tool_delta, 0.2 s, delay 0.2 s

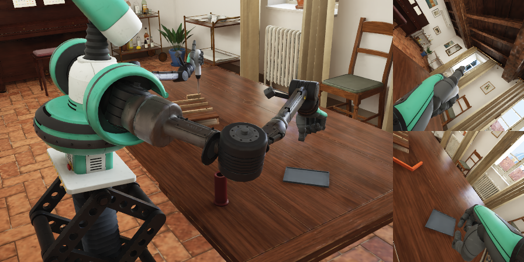R 307 523 1055, 1 100 1, 50 -1 86, 2, tips 18 35 106, 18 59 108, 7 44 75, -10 40 66, -21 39 60. L 36 432 1893, 91 -24 33, 37 12 -92, 0, tips 69 -94 79, 21 -34 76, 5 -28 65, -11 -26 61, -26 -30 66. Base. Camera 706, -2 41 91, 100 4 0

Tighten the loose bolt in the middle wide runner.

R500501501500500500501t500499500i500500500m500500500r499500500l501500499 L495500497500500499500t495498502i500500494m500497495r500498496l500499495 B500500500
